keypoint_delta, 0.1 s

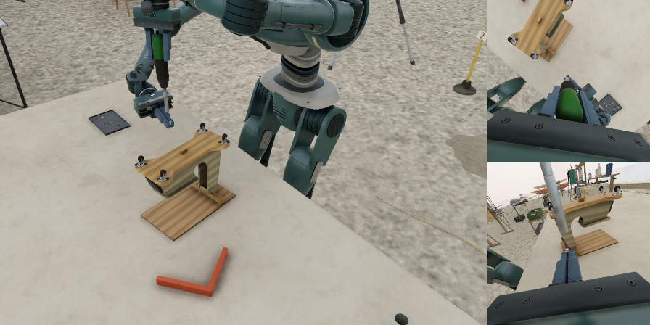R -225 657 1084, 58 27 -77, -80 0 -60, 2. L -225 439 1071, -4 99 -13, -95 1 31, 34. Base. Camera 800, 0 60 80, 100 0 0

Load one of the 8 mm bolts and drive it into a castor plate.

R498489500497500497504500503 L500499500533500490469500511 B500500500
